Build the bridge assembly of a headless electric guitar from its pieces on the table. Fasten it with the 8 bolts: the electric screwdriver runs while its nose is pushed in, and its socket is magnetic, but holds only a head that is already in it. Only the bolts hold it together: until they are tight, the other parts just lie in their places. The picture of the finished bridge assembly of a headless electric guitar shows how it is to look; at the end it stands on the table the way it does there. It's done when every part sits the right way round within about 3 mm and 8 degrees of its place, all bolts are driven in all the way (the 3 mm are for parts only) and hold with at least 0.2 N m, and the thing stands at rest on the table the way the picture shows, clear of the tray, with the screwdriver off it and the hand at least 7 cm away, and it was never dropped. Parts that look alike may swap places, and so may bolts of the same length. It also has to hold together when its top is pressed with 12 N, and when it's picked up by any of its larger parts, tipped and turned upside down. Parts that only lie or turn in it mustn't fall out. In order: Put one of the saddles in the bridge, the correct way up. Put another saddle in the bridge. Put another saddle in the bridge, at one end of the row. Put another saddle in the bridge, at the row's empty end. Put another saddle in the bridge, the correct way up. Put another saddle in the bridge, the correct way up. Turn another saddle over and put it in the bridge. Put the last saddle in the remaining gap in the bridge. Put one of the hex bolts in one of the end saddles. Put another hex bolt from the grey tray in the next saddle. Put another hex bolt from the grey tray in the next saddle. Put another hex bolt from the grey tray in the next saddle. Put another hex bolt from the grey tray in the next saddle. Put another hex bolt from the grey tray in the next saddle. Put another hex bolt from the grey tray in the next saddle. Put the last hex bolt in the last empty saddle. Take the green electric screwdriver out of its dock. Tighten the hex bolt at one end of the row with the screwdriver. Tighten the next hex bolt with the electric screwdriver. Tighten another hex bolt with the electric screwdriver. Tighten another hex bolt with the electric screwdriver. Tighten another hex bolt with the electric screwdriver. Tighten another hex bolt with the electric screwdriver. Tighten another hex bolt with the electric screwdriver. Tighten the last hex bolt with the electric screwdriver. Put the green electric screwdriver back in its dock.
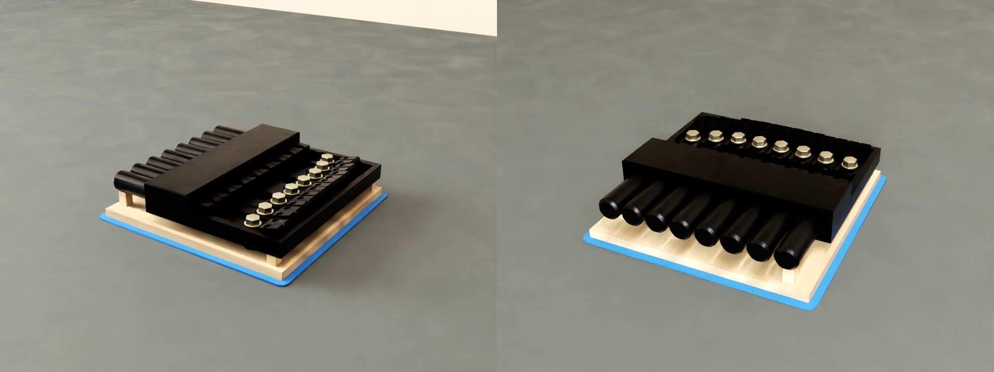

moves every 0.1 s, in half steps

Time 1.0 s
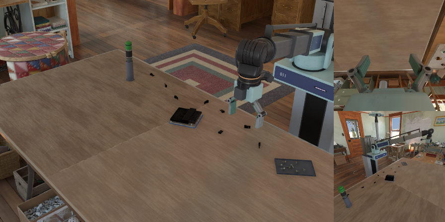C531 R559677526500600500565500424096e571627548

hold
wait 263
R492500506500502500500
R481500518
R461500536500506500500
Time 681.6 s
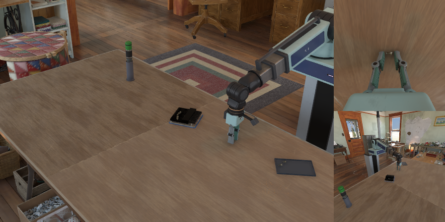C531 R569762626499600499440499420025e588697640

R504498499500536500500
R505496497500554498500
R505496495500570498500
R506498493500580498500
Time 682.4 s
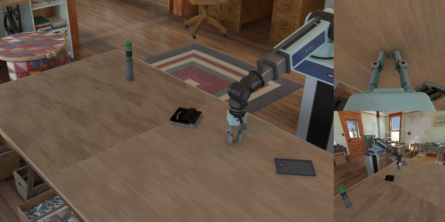C531 R570761624500600500401500484025e589696638

R494502490500588500500
R494502492500586498500
R492502492500578498500
R491504494500568500500
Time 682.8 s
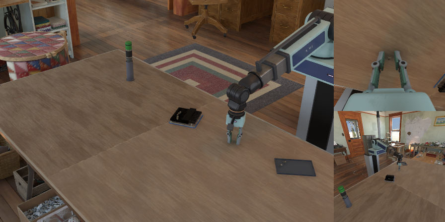C531 R569761622500600500408500539025e588697637

R493504496500552500500
R494502499500538500500
R496502499500524500500
R498500500500512500482
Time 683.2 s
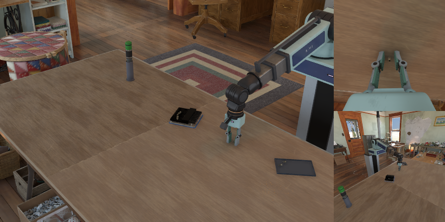C531 R568762622500600500418500558025e587697636

hold
hold
hold
hold
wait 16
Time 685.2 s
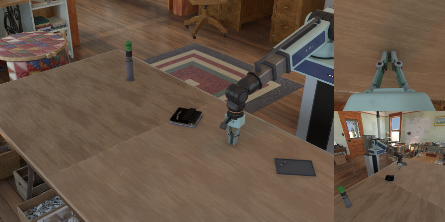C531 R568762622500600500419500558008e587697636

R500492500
R500478500
R491458510495498503500
R476442525486498509500
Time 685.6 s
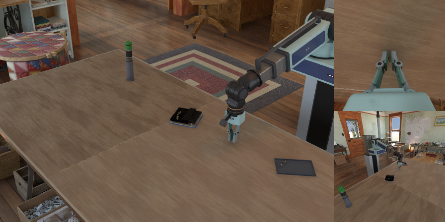C531 R567757623499600499419500558008e587695637

R456438549472496514500
R437442570461494520500
R426454582453492524500
R420464588450490530500
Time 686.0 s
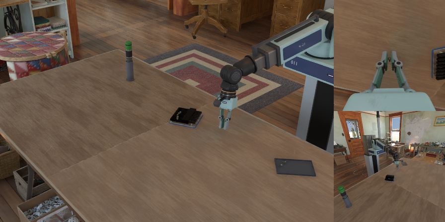C531 R557748634489596476416504554008e585687655

R419472592448490531500
R417478594448492531500
R417484594448492531500
R415490593448492531500
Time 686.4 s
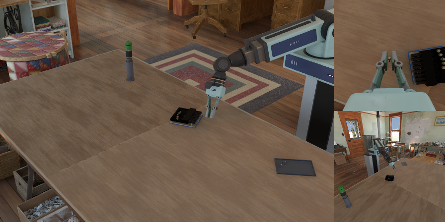C531 R543745650476581447413505548008e581690682

R415496595448492531500
R412498597446492531500
R412504597446490531500
R413506595446490531500
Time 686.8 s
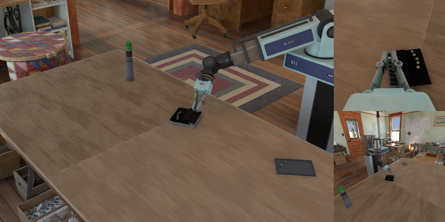C531 R530745664468559426410505543008e572702706

R418512590450492530500
R426518584453492528500
R439526568462494524500
R453530551471496518500
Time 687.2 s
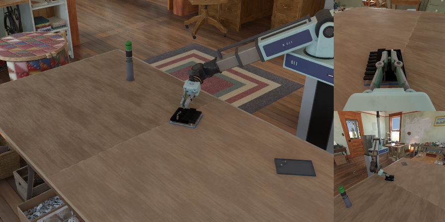C531 R516748680464528411407501537008e560719725

R472532531481496510500
R486530515491498504500
R495524505
hold
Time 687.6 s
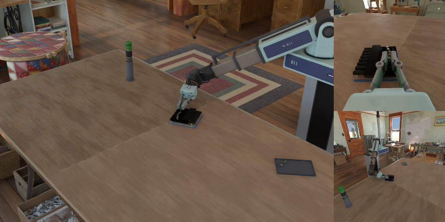C531 R514753683465521409407500536008e555728730

hold
hold
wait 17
R502502500500500498500
R502504500
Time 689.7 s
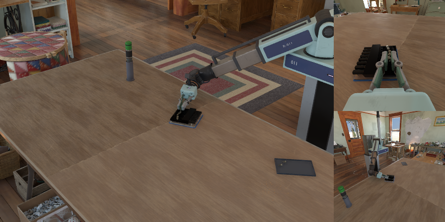C531 R514753683465522409407500536008e555729730

R502506500
hold
R500504500
hold
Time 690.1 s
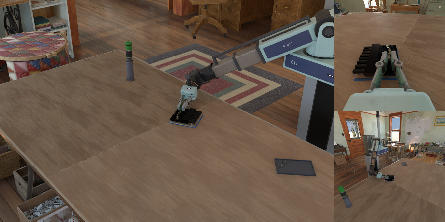C531 R514754683465522409407501536008e555729730

R500502500
R500502500
R500504500
hold
hold
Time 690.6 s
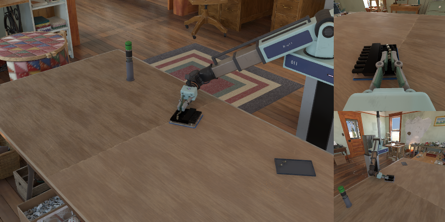C531 R514755683465522409407501536008e555730730

hold
hold
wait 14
R500500500500500500505
hold
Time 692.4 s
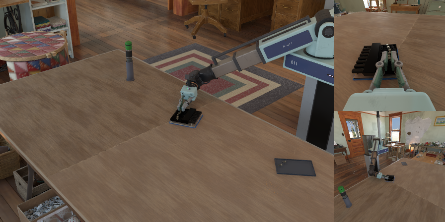C531 R514755683465522409407501536008e555730730

hold
hold
hold
hold
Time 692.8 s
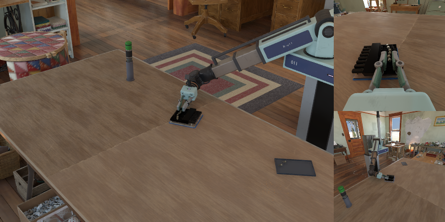C531 R514755683465522409407501536014e555730730

hold
hold
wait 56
R500498500
R502484498
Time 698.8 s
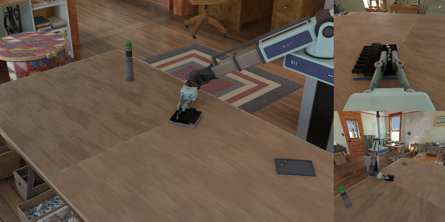C531 R514755683465522409407501536014e555730730

R505470495504500499500
R521466480515498495500
R537468465527496490500
R552474450536496486500
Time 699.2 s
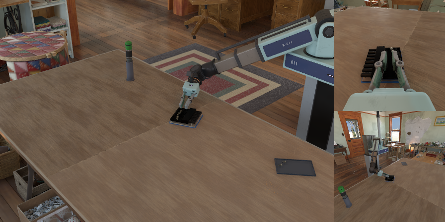C531 R517750680466530411406500535014e558722727

R560478444540496485507
R566482437542494485500
R568486436544494486500
R571488432544494486500
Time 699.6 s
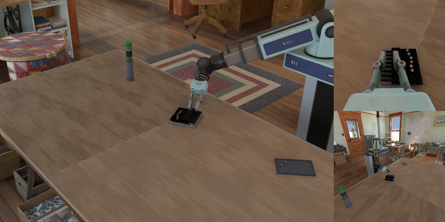C531 R529746668474556422405501532021e566707713

R574488429544494486500
R577490425544494486500
R579492424546492486500
R584494419546492488500
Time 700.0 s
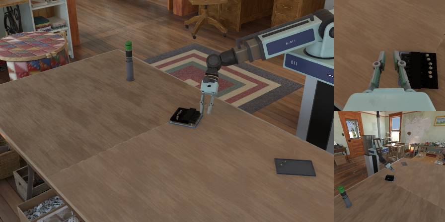C531 R540745657481575436404501529021e574695696

R589494414544492487500
R593496408543492489500
R595498407543492489500
R598500405541492491500
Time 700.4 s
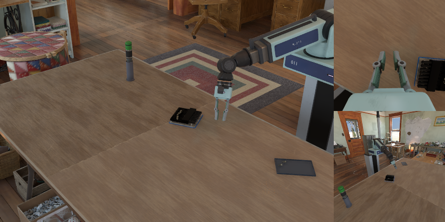C531 R558744640490591460403500524021e585687674

R598500405537492490500
R599502406535492492500
R598504405532492493500
R599506406530490495500
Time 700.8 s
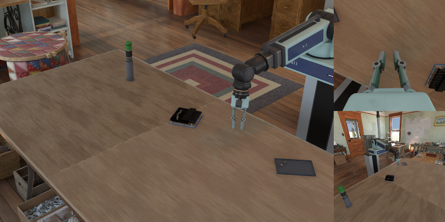C531 R574744623496598480402500519021e595683652

R599508406526490494500
R599510408522492495500
R597514407520492494500
R597516407517492496500
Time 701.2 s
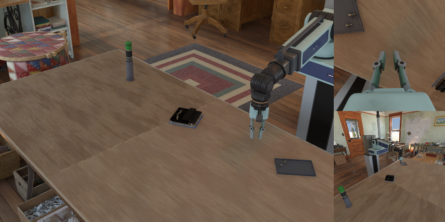C531 R591746607499600494401500514021e607684632

R597520407513492497500
R599524410509492498500
R595530415507492497500
R582536427504492499500
